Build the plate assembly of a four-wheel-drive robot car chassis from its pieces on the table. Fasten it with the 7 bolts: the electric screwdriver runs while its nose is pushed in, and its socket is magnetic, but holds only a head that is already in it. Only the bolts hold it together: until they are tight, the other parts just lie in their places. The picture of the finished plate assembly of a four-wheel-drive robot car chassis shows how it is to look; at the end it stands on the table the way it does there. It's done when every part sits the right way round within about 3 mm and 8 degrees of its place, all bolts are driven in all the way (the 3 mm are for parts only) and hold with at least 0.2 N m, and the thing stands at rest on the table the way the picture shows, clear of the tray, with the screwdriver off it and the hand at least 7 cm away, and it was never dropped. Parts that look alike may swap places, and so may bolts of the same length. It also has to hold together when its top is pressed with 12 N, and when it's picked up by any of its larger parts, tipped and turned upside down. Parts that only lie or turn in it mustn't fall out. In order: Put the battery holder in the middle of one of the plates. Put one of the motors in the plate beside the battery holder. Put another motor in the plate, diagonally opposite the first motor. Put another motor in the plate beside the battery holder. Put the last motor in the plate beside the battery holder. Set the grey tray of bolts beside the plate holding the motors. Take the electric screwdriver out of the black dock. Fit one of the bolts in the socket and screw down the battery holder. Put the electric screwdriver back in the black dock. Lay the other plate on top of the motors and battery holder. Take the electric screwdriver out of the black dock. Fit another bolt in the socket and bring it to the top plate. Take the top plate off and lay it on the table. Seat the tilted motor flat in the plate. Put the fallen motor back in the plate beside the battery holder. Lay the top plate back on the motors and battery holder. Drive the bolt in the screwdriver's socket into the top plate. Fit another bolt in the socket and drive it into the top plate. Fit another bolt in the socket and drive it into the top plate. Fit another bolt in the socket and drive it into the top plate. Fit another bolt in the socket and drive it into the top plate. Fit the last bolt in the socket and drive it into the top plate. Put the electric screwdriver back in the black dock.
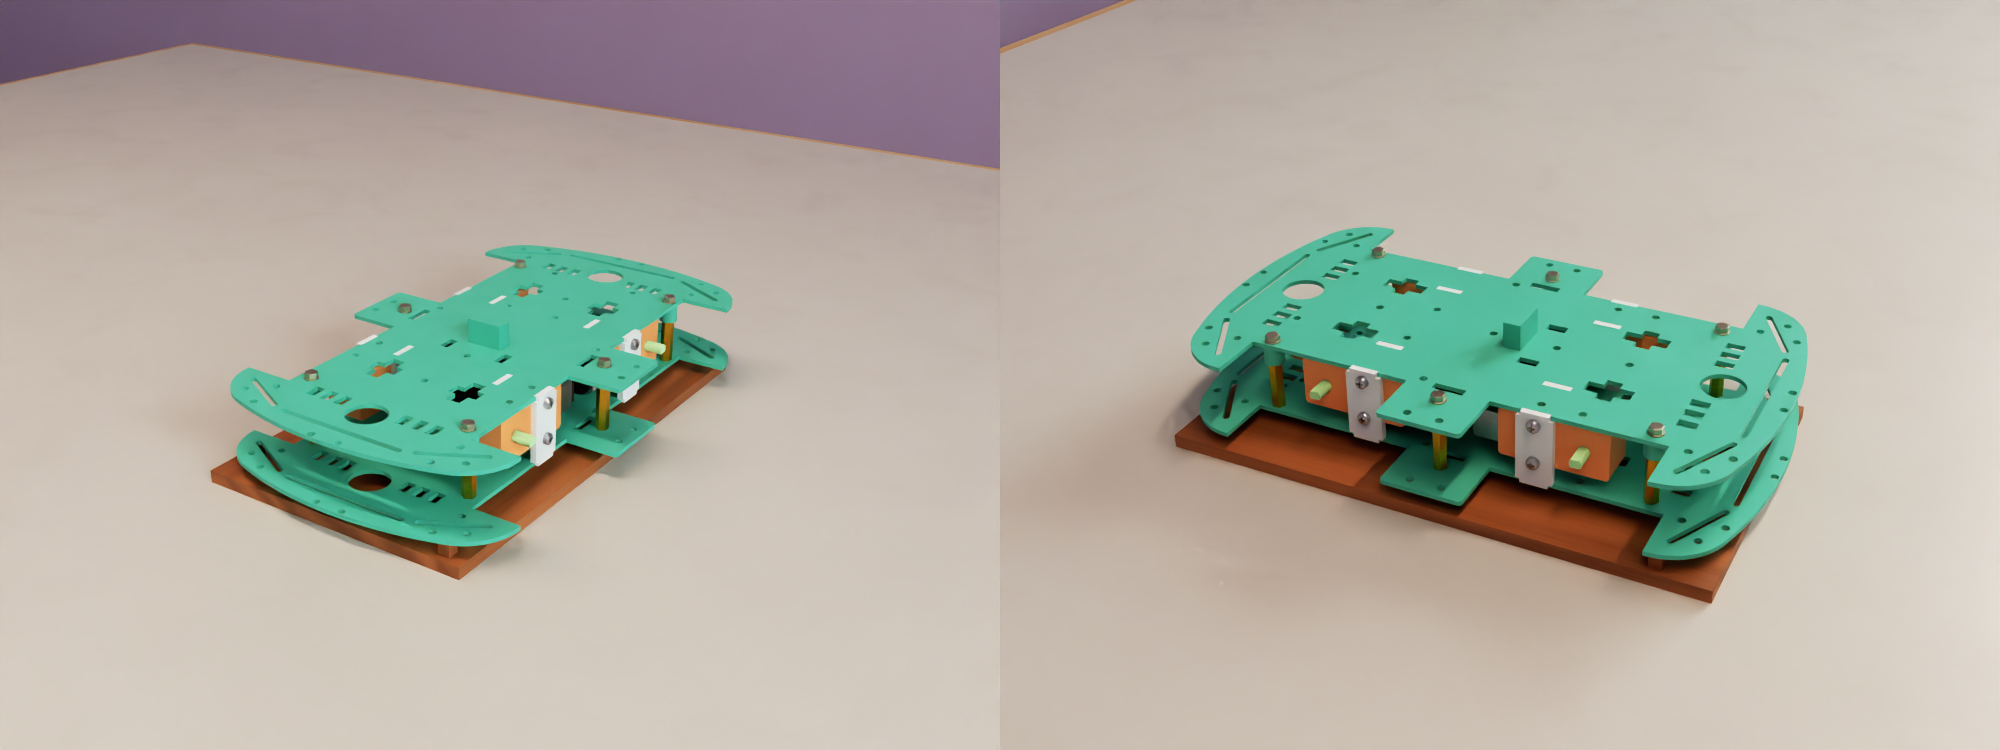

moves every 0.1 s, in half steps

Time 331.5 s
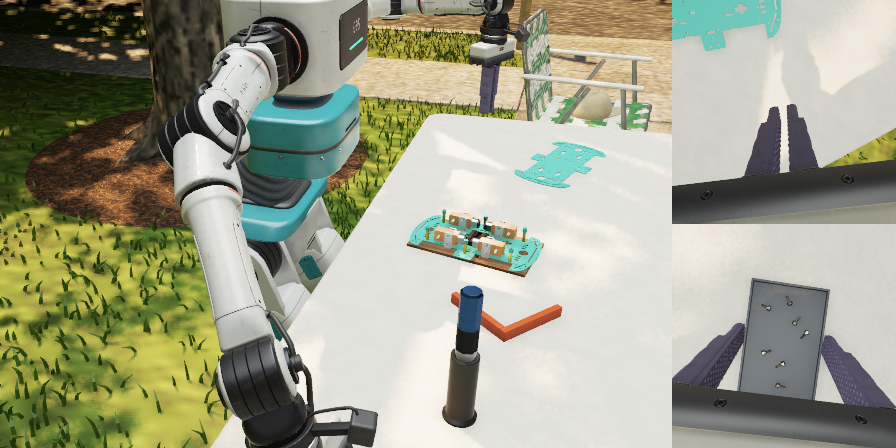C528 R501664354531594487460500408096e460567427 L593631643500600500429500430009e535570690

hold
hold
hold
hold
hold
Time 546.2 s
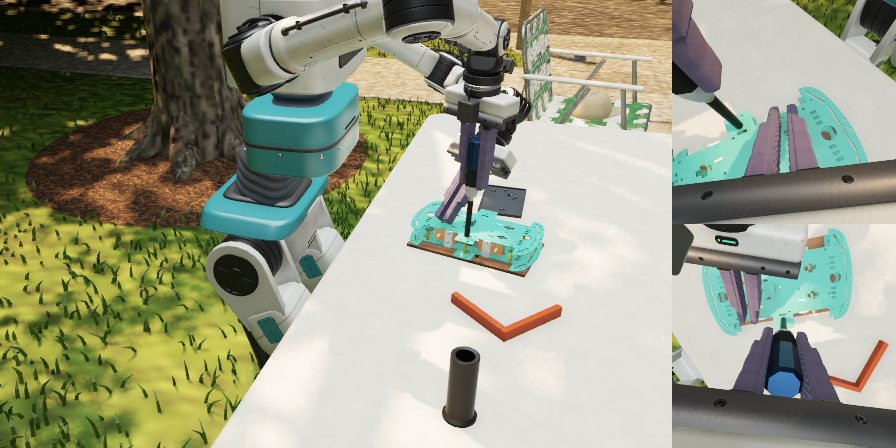C528 R562626522501600502566501425028e525534460 L550649532447571454434500575009e565604635

R498518497
hold
L500500500
hold
R498514497
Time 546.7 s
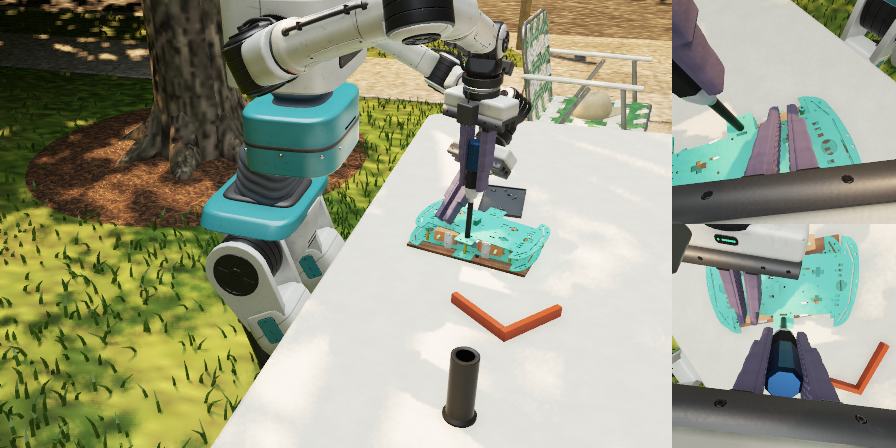C528 R562626522501600502566501425028e525535459 L550649532447571454434500575009e565604635

R500518500
R500520500
hold
hold
hold
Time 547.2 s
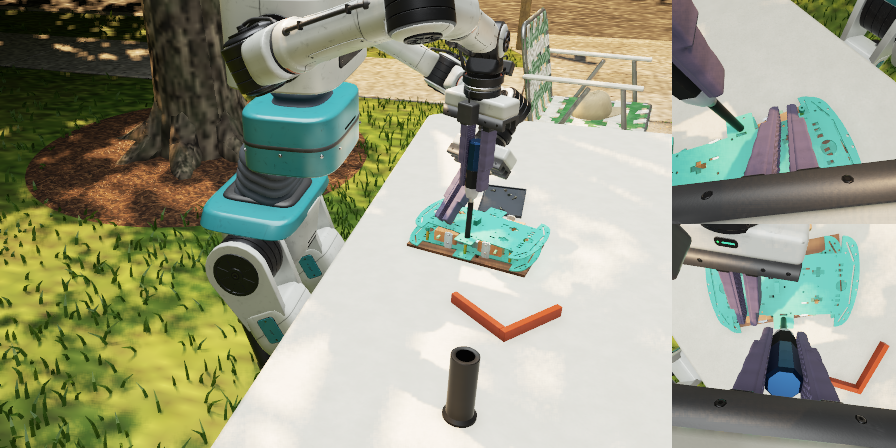C528 R562627522501600501566500425028e526535460 L550649532447571454434500575009e565604635

hold
hold
hold
hold
hold
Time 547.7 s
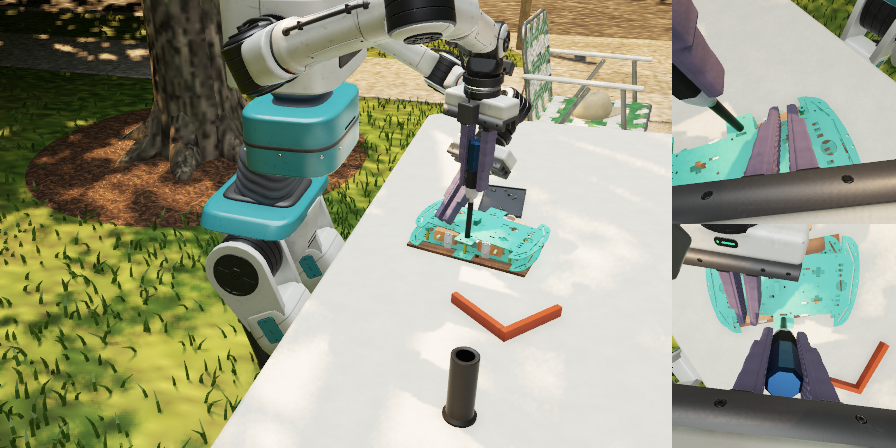C528 R562627522501600501566500425028e526535460 L550649532447571454434500575009e565604635

R499520498
hold
hold
hold
hold
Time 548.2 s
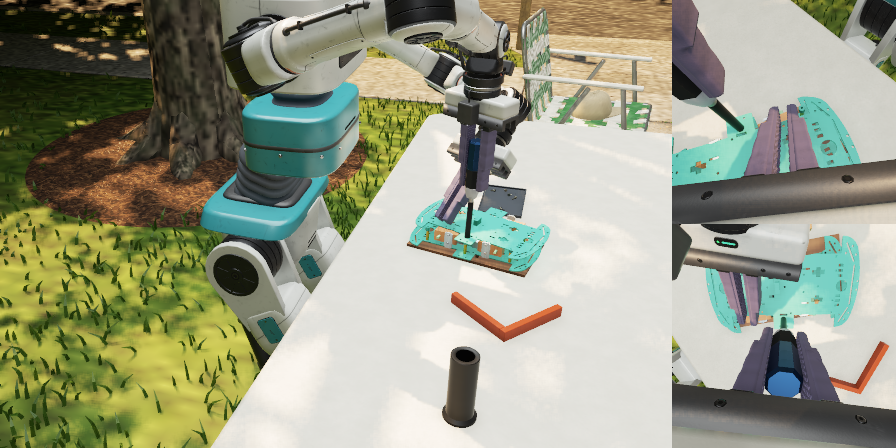C528 R562627522501600501566500425028e526535460 L550649532447571454434500575009e565604635

hold
hold
hold
hold
hold
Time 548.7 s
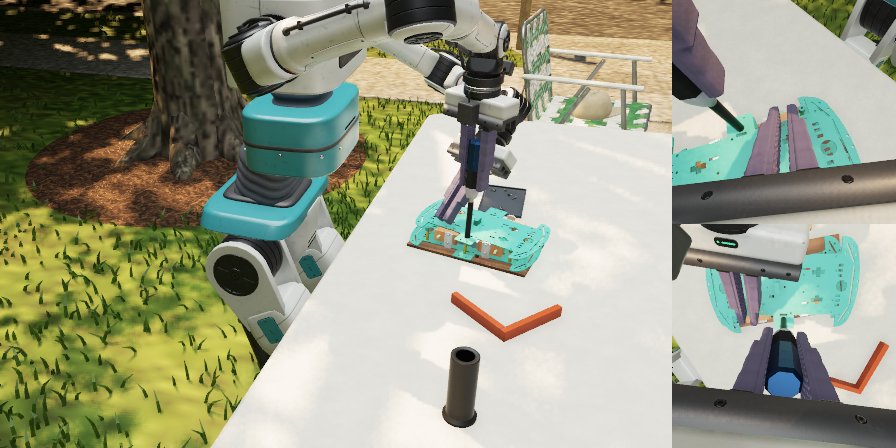C528 R562627522501600501566500425028e526535460 L550649532447571454434500575009e565604635

hold
hold
hold
hold
hold
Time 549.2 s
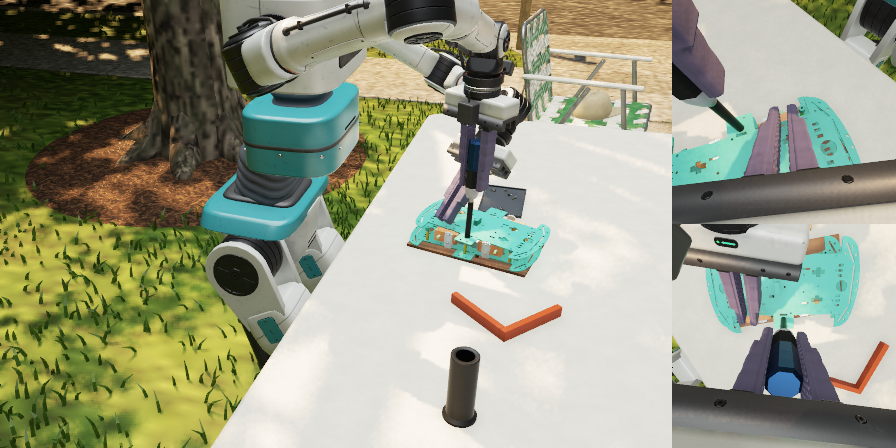C528 R562627522501600501566500425028e526535460 L550649532447571454434500575009e565604635

hold
R499518498
R499516498
R499508498
R499500498
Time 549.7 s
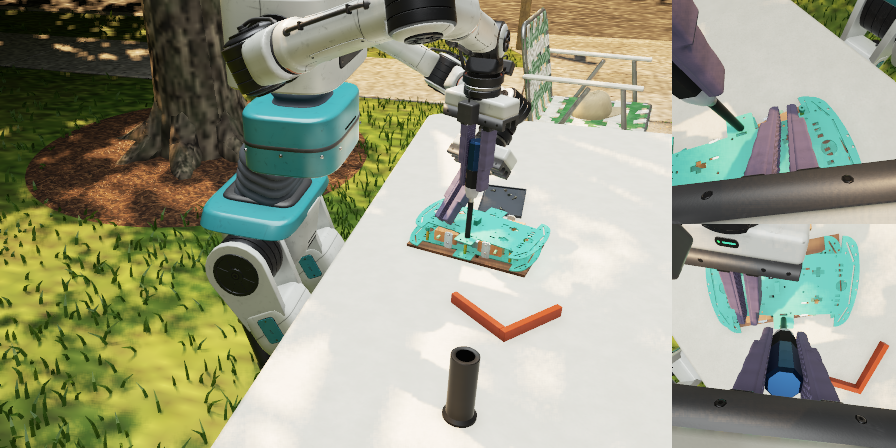C528 R562626522501600501566500425028e525535460 L550649532447571454434500575009e565604635

R500488500
R500480500 L500498500
R500468500 L500490500
R500460500 L500480500
R501462502 L500478500
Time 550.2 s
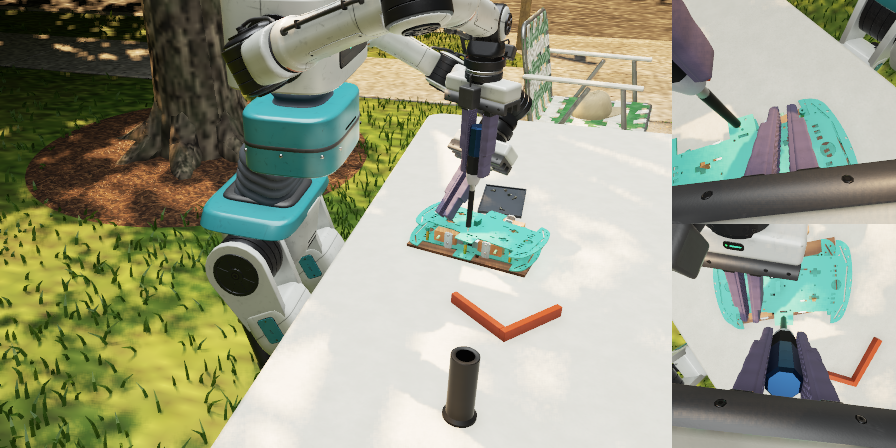C528 R562620522501600501566500425028e524532460 L550647532447571454434500575009e565603635

R500472500 L501480502
R500484500 L501486502
L500494500
hold
hold
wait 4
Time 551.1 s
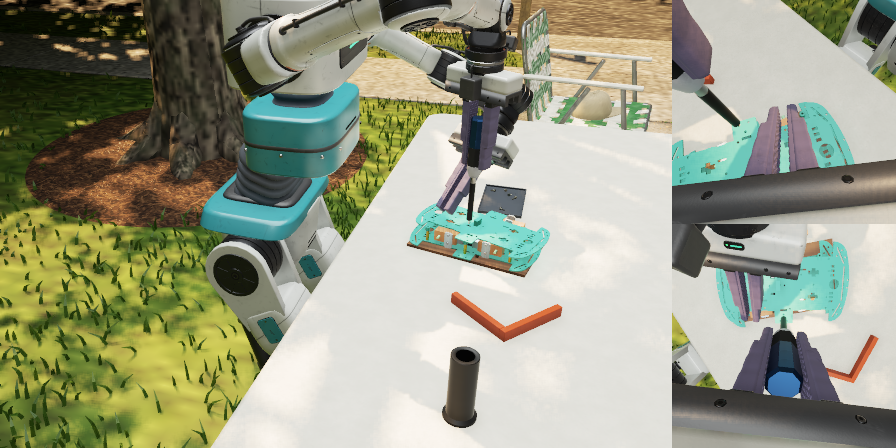C528 R562616522501600501566500425028e523531460 L550644532447571454434500575009e566602635

hold
hold
hold
hold
hold
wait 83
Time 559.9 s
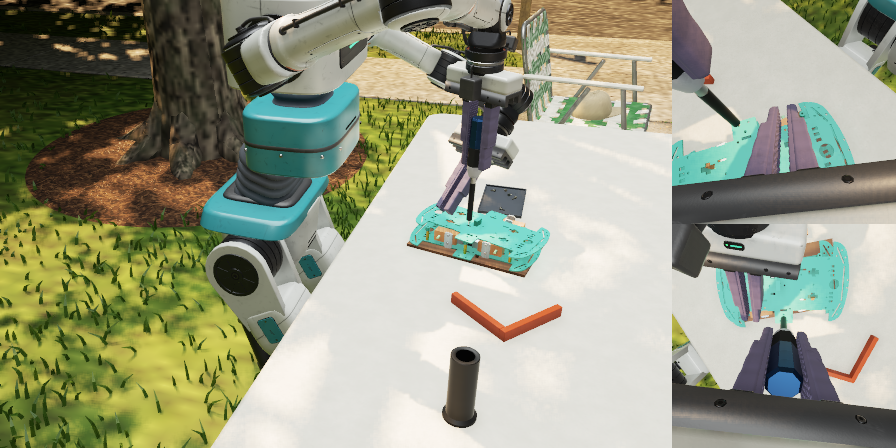C528 R562616522501600501566500425028e523531460 L550644532447571454434500575009e566602635

hold
hold
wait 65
R497494495500504500500
R495490484500510500500
R491486468500518500500
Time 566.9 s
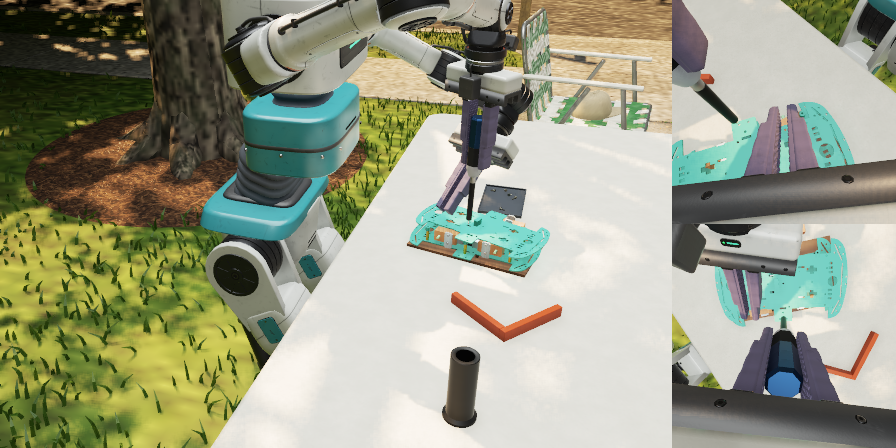C528 R561615521501600501563500422028e521530458 L550644532447571454434500575009e566602635

R486480452498526501500 L500500500500500500521
R483478437498532501500e452486462 L503498501502500496500
R480478425498536501500 L507496500507498493500
R479482419501534502500 L513492501516496487500
R479486419501532502500 L522488500523496480500
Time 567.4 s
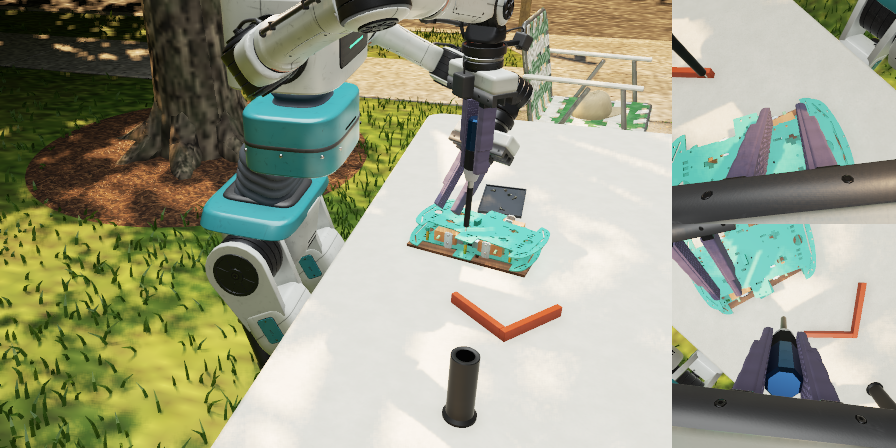C528 R557610505501600500540500408028e507529446 L552643532450575456433499574030e568599634

R479490416498532501500 L532486501529494474500
R481492415498530501500e438510463 L538488504535492470500
R480494413498530501500 L543492503538492466500
R479498416498530501500 L545494504537490465500
R479506419498532501500 L541496505533490467500
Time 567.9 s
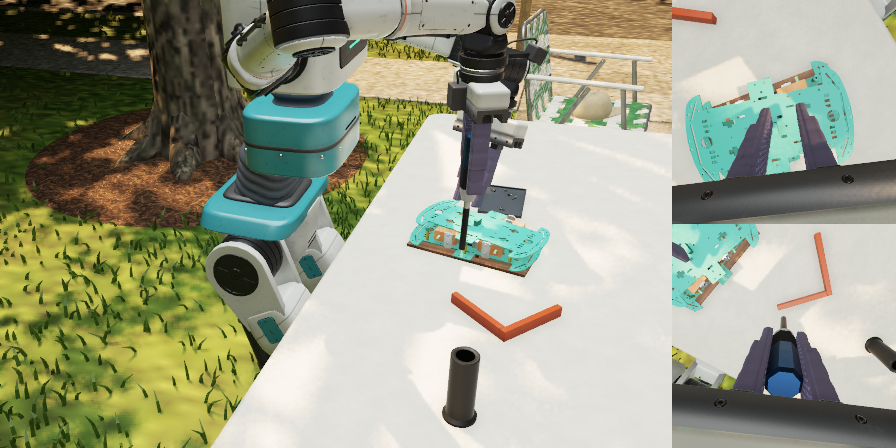C528 R551608479500600501508501400028e490534435 L563640533479596483427496568030e575585619

R481510419498534501500 L532498506529492472500
R483512425498534501500e455520482 L524500504522494479500
R486512438498532501500 L516500502512496485500
R491510456498526501500e475526487 L508500502506500491500
R492508472498518501500
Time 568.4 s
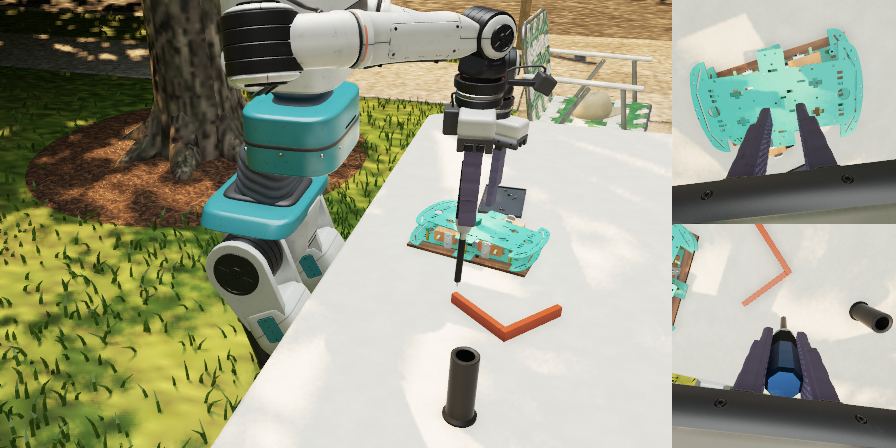C528 R547612461500600500477500403028e478541430 L569640534497600500423498563030e576578609

R495504484498510501500 L500500500500500500500
hold
hold
hold
hold
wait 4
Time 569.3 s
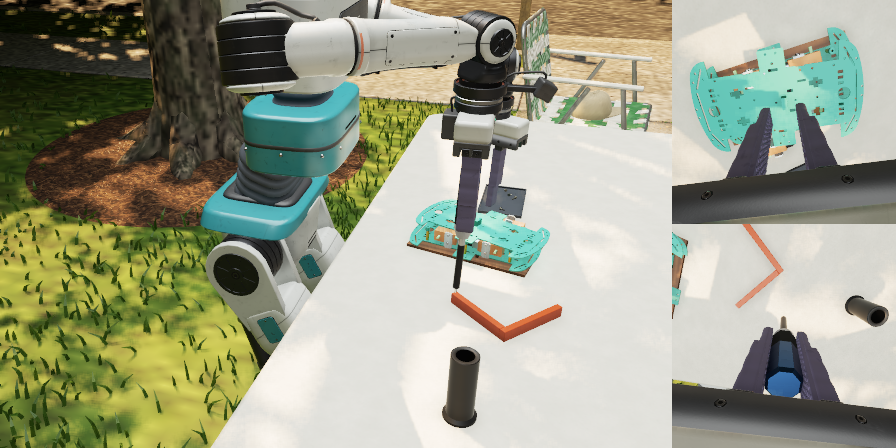C528 R546613459499600499473499404028e477542430 L569640534497600500423498563030e576578609

L500502500
L498510501
L498520501
L500530500
L500536500
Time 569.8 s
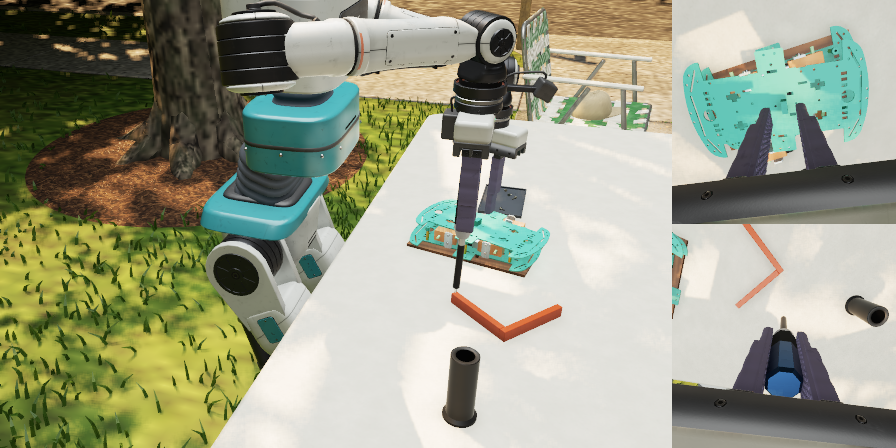C528 R546613459499600499473499404028e477542430 L569644534497600500423498563030e575580609

L498536501
L500530500
L500522500
L497516499
L497510499
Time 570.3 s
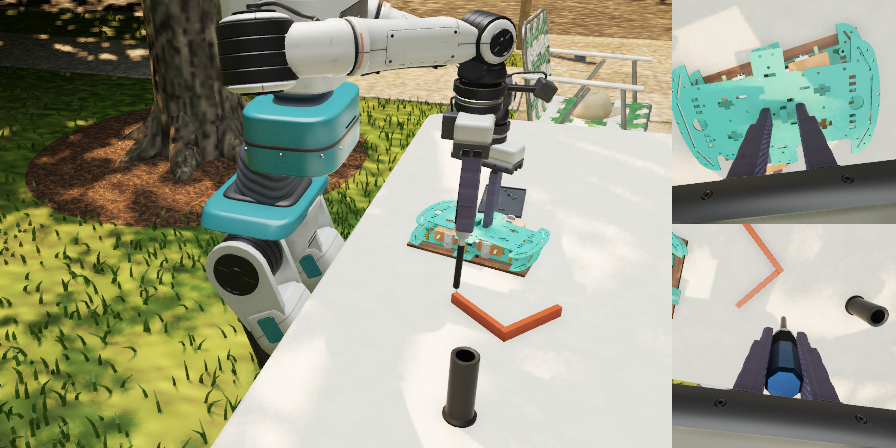C528 R546613459499600499473499404028e477542430 L568652534497600500423498563030e574584609

L500506500
hold
hold
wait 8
L500500500501500502470
hold
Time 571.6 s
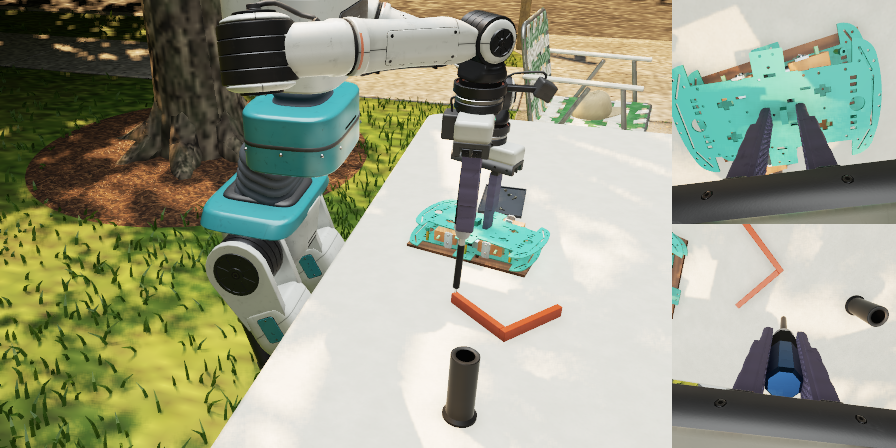C528 R546613459499600500473499404028e477542430 L568653534497600500423498563030e574584609

hold
hold
hold
hold
hold
hold
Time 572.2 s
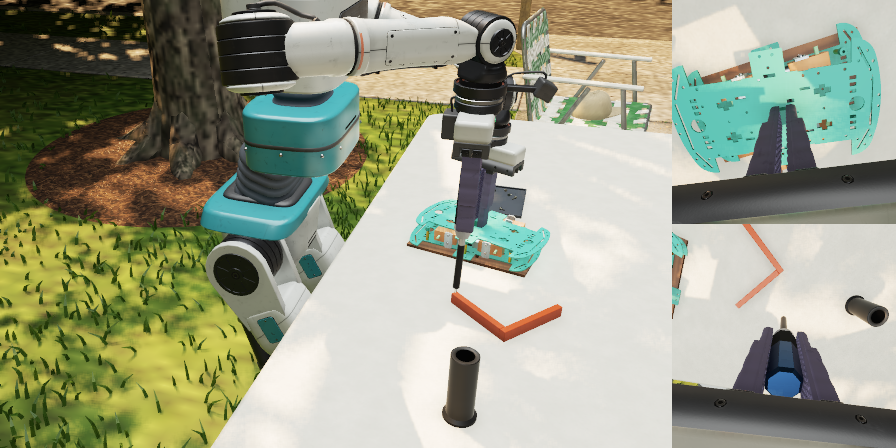C528 R546613459499600500473499404028e477542430 L568653534497600501423497563007e574584609

hold
hold
hold
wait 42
L500498500
L500496500
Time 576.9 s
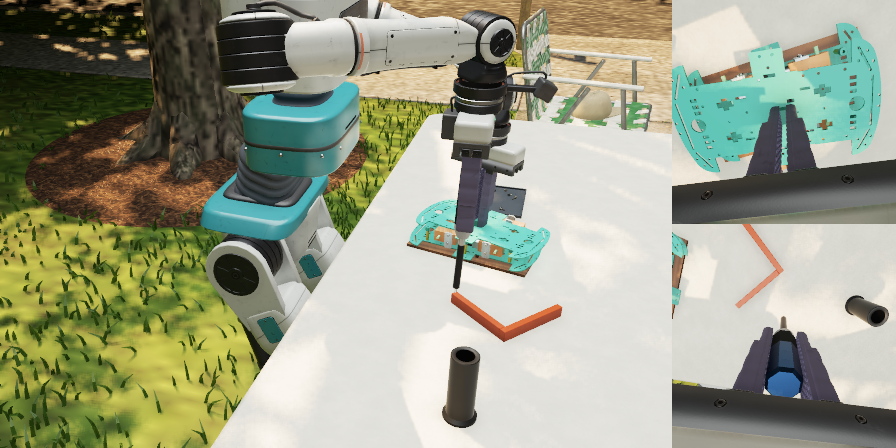C528 R546613459499600500473499404028e477542430 L568653534497600501423497563007e574584609

L500492500
L500488500
L500482504
L503474508500498500500
L505472518500494500500
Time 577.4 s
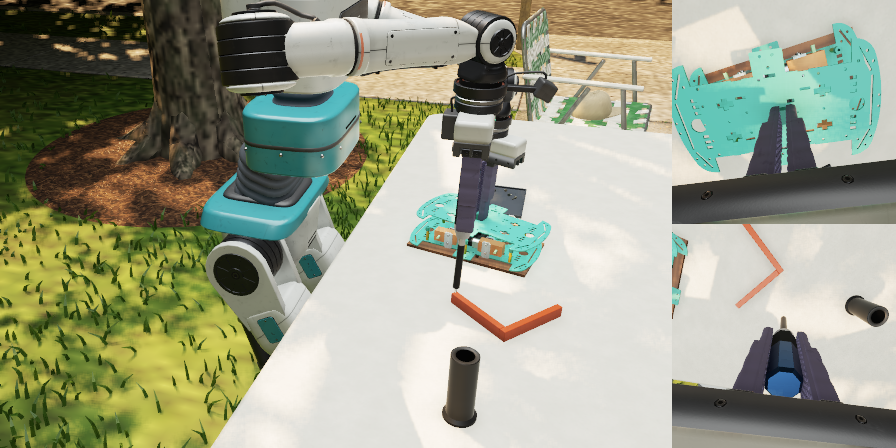C528 R546613459499600500473499404028e477542430 L568649535497600501423497563007e575582610

L508472531500488500500
L516476547500484500500
L519480564502482499500
L523484576502480499500
L526490581500478500500
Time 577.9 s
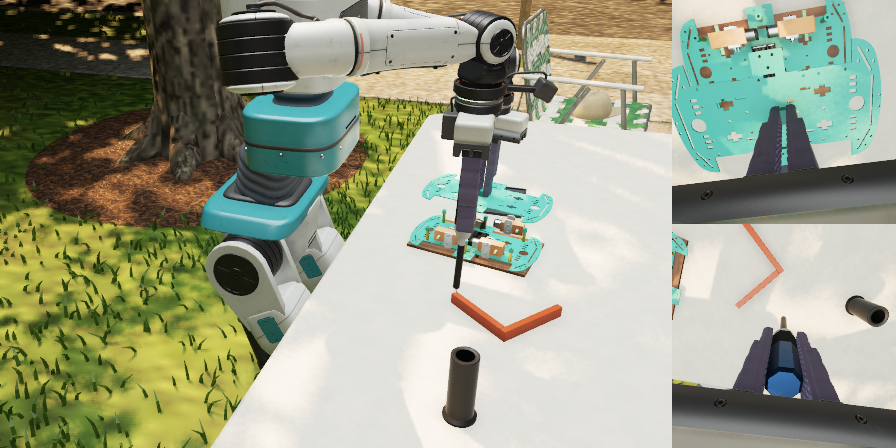C528 R546613459499600500473499404028e477542430 L573642549498600500414498550007e576579624

L530496583501480502500
L531498585503482501500
L529498586502482499500
L529500586502482499500
L529504586502484499500
